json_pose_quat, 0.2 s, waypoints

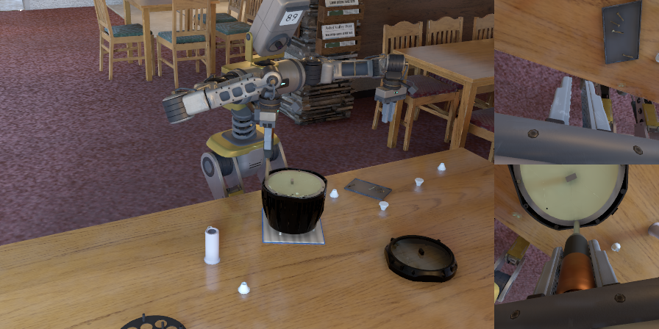R 375 -252 283, 0 0 -100, 69 -73 0, 30. L 378 311 241, -1 0 -100, -9 -100 0, 14. Base. Camera 1605 -1303 991, -71 56 -44, 61 79 2
{"right": {"position": [0.375, -0.252, 0.283], "rotation": [0.001, -0.929, -0.371, -0.002], "gripper": 0.030}, "left": {"position": [0.378, 0.311, 0.241], "rotation": [0.000, -0.999, 0.043, 0.003], "gripper": 0.014}, "base": [0.000, 0.000, 0.000]}

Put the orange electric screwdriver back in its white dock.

{"right": {"position": [0.375, -0.252, 0.284], "rotation": [0.003, -0.929, -0.370, -0.001], "gripper": 0.000}}
